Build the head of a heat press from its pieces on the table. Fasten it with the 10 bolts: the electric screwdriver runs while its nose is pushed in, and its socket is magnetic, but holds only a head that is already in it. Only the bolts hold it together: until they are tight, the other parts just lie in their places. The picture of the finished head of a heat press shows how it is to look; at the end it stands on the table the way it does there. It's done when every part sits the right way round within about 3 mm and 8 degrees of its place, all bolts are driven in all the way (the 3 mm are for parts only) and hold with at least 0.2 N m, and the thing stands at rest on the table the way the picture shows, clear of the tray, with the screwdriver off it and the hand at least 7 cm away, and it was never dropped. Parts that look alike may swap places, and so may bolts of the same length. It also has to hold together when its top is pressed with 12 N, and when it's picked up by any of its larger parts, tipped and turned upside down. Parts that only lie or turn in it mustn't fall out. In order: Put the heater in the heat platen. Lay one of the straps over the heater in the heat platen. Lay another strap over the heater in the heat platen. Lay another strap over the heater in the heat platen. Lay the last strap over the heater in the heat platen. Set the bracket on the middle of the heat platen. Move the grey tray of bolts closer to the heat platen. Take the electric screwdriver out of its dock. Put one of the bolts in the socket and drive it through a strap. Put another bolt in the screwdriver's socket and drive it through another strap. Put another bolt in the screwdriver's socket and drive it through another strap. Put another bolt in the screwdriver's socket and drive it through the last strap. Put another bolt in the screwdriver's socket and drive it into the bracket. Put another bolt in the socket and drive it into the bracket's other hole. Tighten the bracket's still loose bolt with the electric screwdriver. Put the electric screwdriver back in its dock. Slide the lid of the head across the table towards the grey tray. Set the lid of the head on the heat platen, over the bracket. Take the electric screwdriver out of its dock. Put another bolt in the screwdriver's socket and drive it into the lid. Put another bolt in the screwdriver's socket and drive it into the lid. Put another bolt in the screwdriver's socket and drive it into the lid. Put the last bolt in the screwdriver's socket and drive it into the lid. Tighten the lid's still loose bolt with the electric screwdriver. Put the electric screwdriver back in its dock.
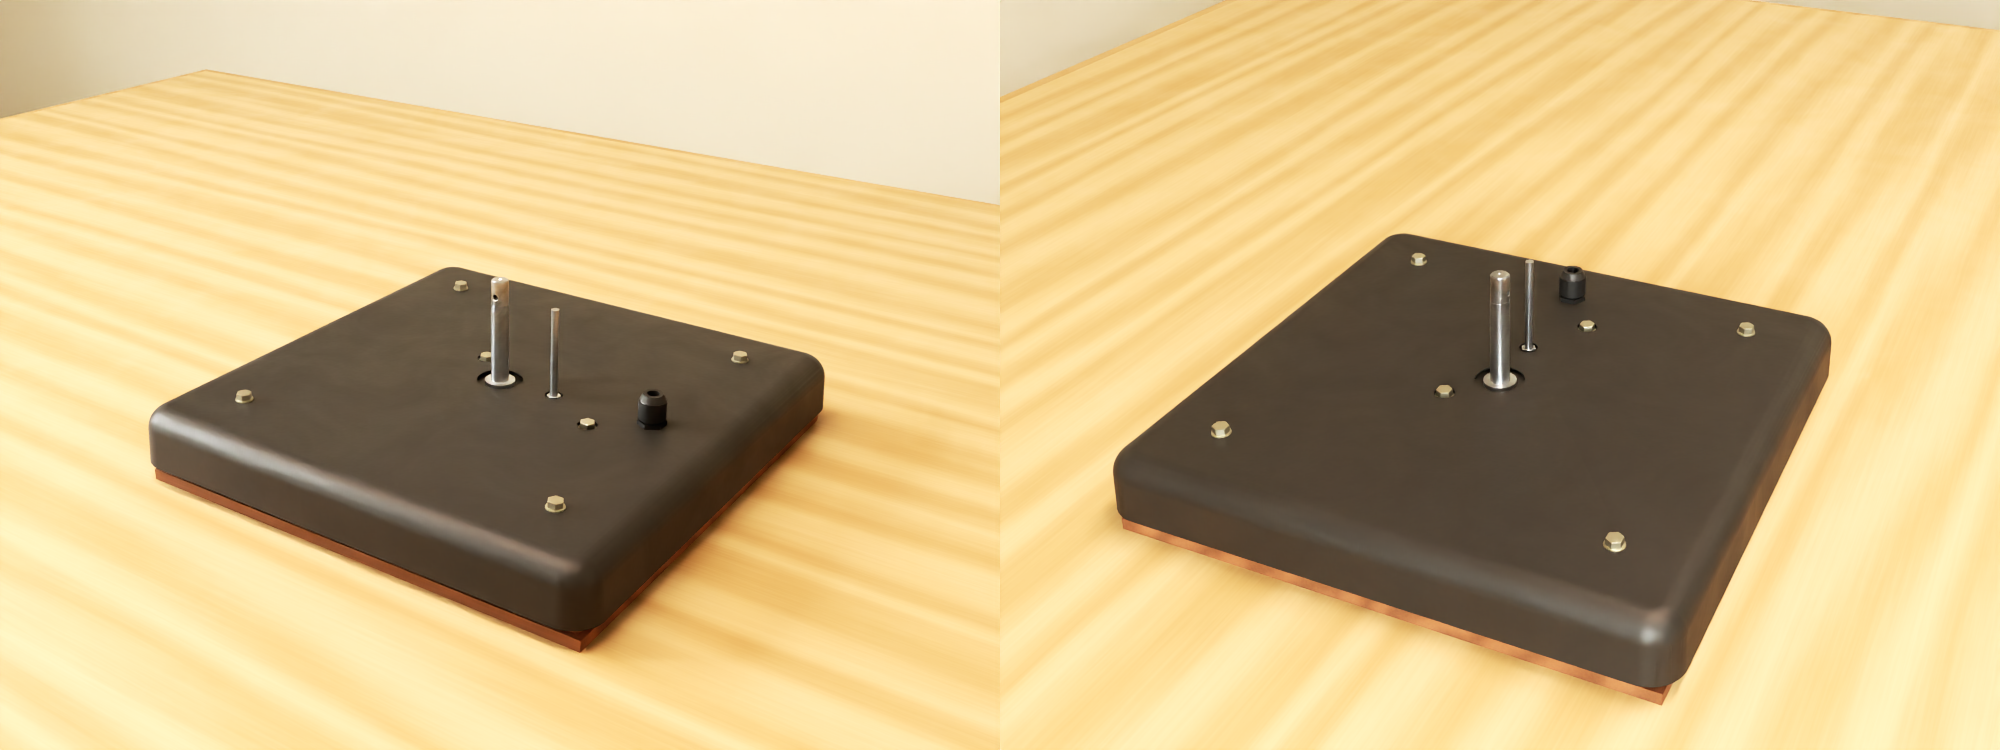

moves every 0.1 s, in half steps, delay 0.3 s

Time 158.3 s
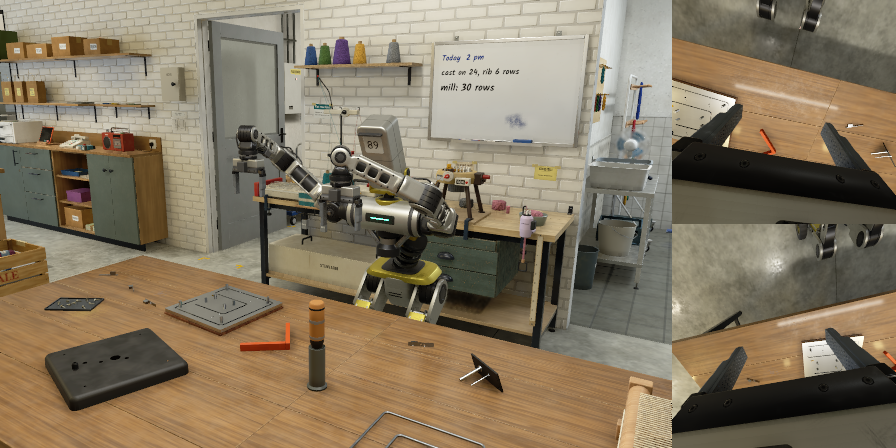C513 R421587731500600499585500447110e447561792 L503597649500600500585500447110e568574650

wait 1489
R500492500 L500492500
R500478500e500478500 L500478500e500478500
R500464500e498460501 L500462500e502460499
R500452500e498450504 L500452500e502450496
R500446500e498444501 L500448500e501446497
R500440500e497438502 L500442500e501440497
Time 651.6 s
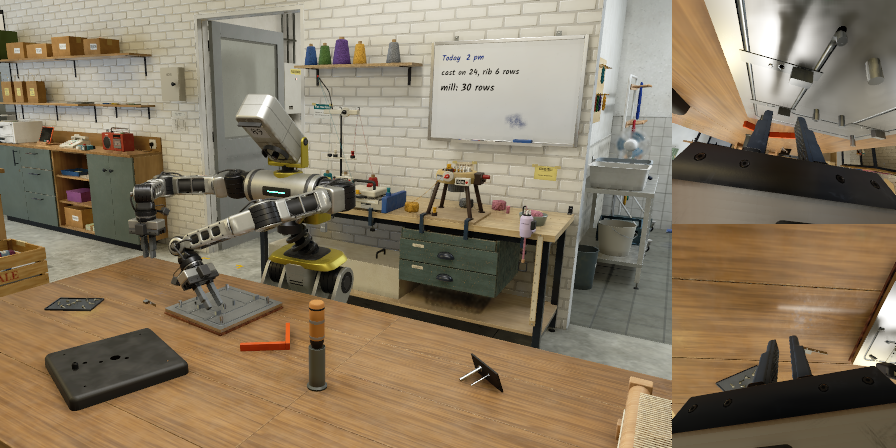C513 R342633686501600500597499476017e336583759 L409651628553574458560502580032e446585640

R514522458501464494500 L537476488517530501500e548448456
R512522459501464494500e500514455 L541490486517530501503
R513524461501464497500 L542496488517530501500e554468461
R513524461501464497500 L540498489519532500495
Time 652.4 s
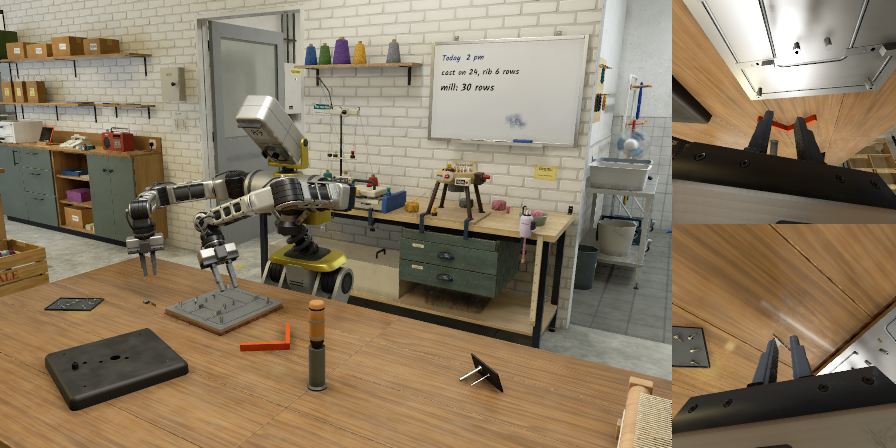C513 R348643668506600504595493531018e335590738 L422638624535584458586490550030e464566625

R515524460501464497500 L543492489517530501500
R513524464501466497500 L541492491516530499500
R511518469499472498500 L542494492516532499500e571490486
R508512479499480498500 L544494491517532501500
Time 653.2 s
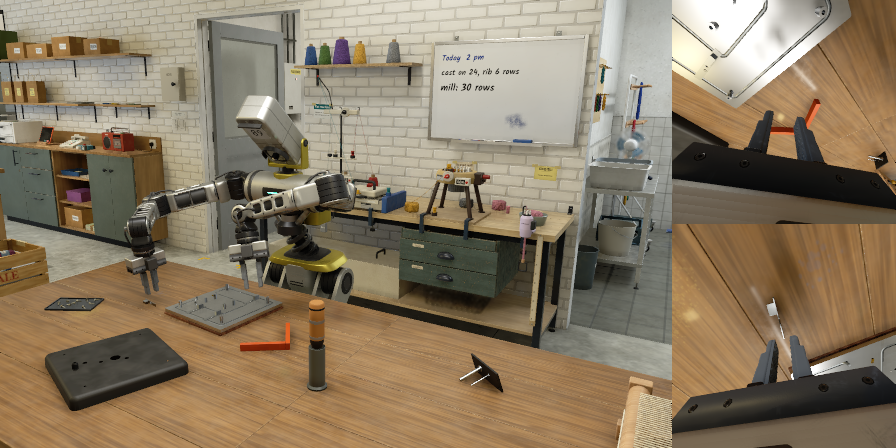C513 R354651653508599508570488571018e339595720 L441635620514594469599485499030e496561614

L542494492517532501500
L542492492517532501500
L545492493517532501500e566504515
L545494493517532501500
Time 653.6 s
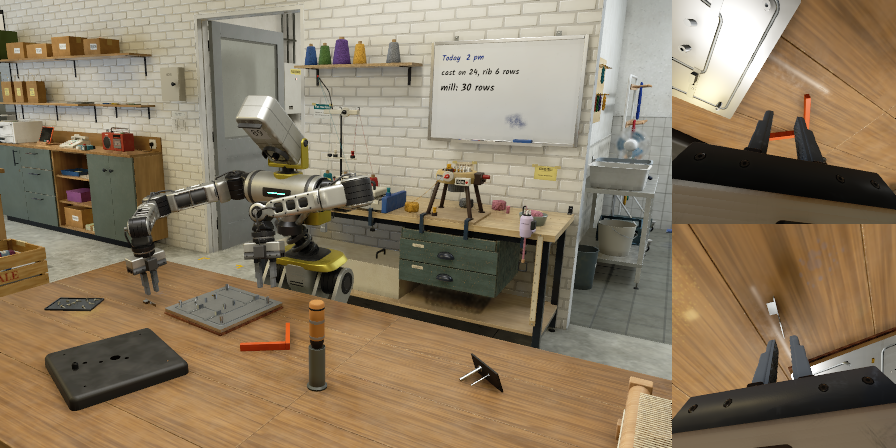C513 R354652653508599508570488571018e340595720 L451634618506598479596488473030e514562614

L544494491517532501500
L541494491516530499500
L535494492512526500500
L526496496509518499500
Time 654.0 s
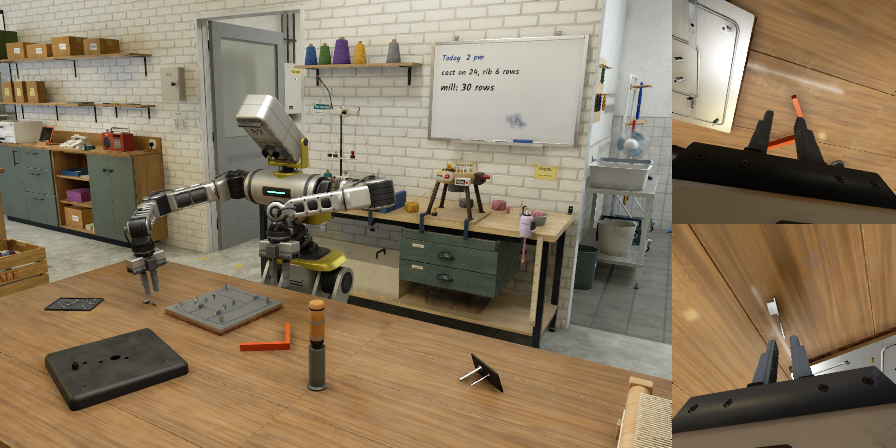C513 R354651653508599508570489571018e340594720 L459632616501599490588494452030e529564617

L513498499504508500500
hold
L500500500
hold
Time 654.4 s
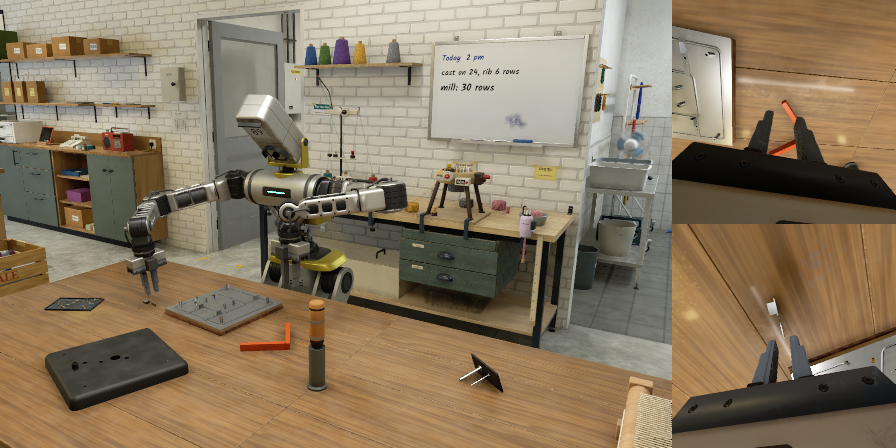C513 R354652653508599508570489571018e340595720 L467631615500600500576500435030e538567621

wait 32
R500502500500500500503
R500518500
R503534501500500500494
R503540501
R503536501498500501500
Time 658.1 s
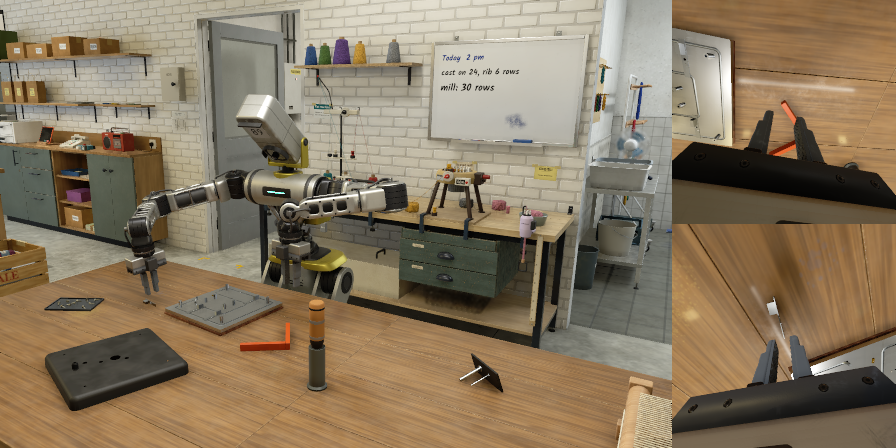C513 R354652653508599508570489571019e340595720 L467631615500600500576500435030e539567621

R501530502
R501524502
R501514502
hold
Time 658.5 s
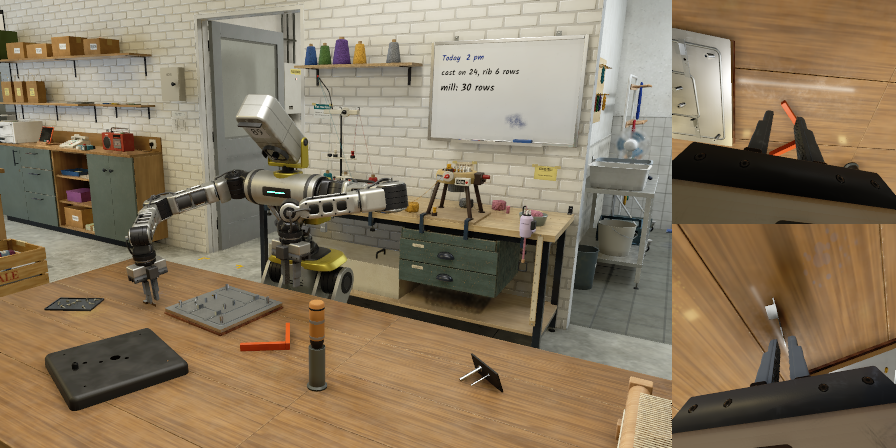C513 R354659653508599508570489571013e340598720 L467631615500600500576500435030e539567621

hold
R500500500500500500487
hold
hold
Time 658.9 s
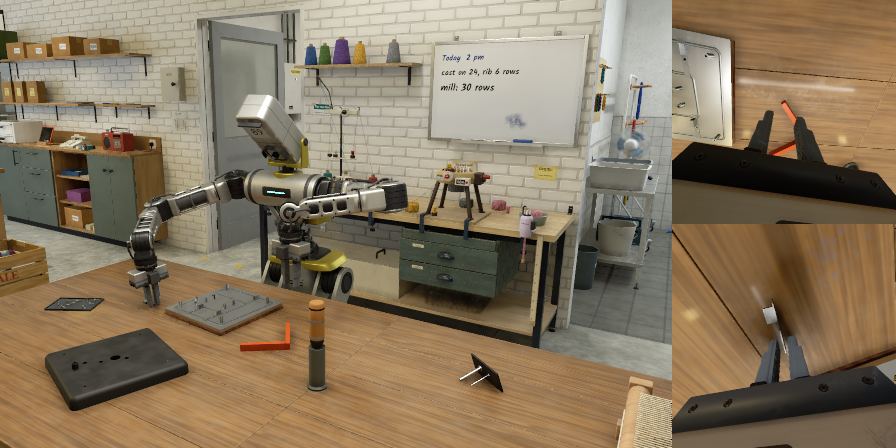C513 R354663653508599508570489571013e341599720 L467631615500600500576500435030e539567621

hold
hold
hold
hold
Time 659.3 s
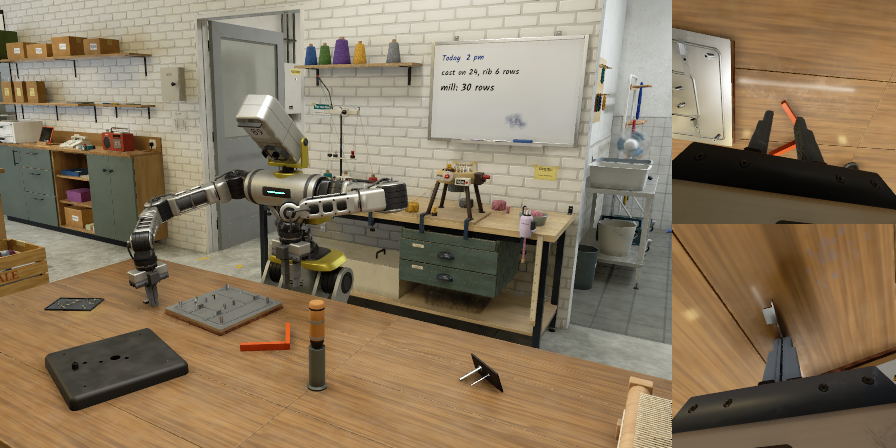C513 R354663653508599508570489571001e341599720 L467631615500600500576500435030e539567621

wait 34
R500498500
R500484500
R499466498 L500500500500502500500
R507450496497494499500 L497498499498508501500
R516442492493488497500 L494498499494516502500
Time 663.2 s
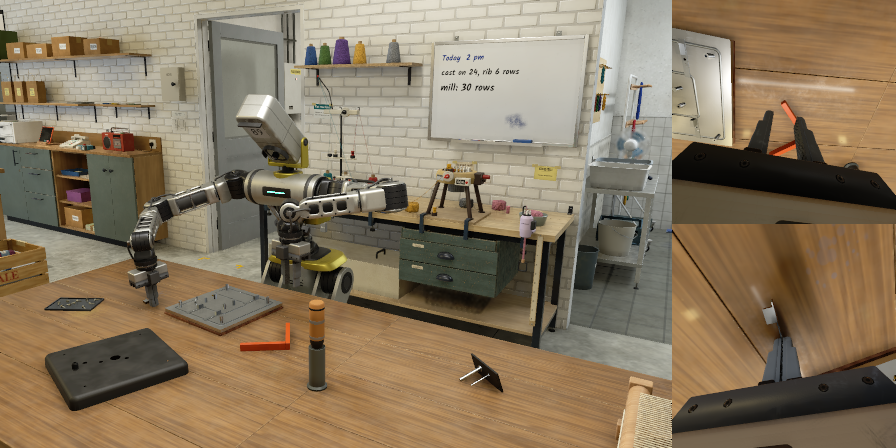C513 R354662653508599508570489571001e341599720 L467631615500600500576500435030e539567621

R526456488490480495500 L492498498489524505500
R535478485487472494500 L489498497487530506500
R542488483485468495500e499496498 L486498497487534506500
R543490482485468495500 L486498497487534506500
